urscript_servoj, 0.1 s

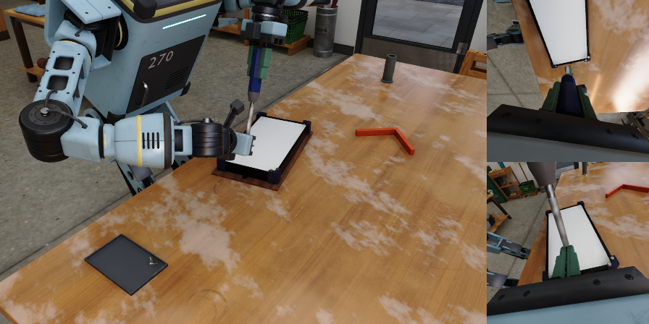R joints 91 53 -77 103 -49 54 -76, 458 -110 105, -16 87 -47, 98 18 0, 1. L joints 127 17 -79 103 98 -82 -15, 446 -44 264, 6 -32 -94, 97 -19 13, 30. Torso joints 376. Base. Camera 1008 -854 645, -50 67 -55, 80 60 0
servoj([1.5848, 0.9249, -1.3477, 1.7903, -0.8553, 0.9345, -1.3275]) # right
rq_move(253) # right
servoj([2.2172, 0.2999, -1.3806, 1.8036, 1.7049, -1.4346, -0.2566]) # left
rq_move(186) # left
set_torso([0.376])
set_base([0.000, 0.000, 0.0000])

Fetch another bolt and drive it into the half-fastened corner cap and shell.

servoj([1.5846, 0.9224, -1.3715, 1.7822, -0.8425, 0.9236, -1.3482]) # right
rq_move(255) # right
servoj([2.1873, 0.2993, -1.3717, 1.8032, 1.6907, -1.4394, -0.5541]) # left
rq_move(255) # left
set_torso([0.383])
